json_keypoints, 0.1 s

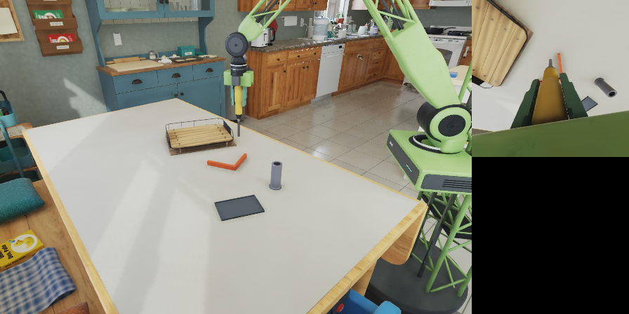R 823 -37 236, 0 -1 -100, -99 15 0, 34. Base. Camera 638 1105 600, 15 -87 -47, -99 -17 -1
{"arm": {"points": [822.9, -36.3, 356.3, 849.5, -41.2, 236.3, 795.7, -32.8, 236.4]}, "base": [0.0, 0.0, 0.000]}

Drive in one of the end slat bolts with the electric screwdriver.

{"arm": {"points": [848.8, -69.3, 353.9, 858.7, -74.1, 234.0, 839.3, -67.8, 233.8]}, "base": [0.1, 0.0, 0.000]}
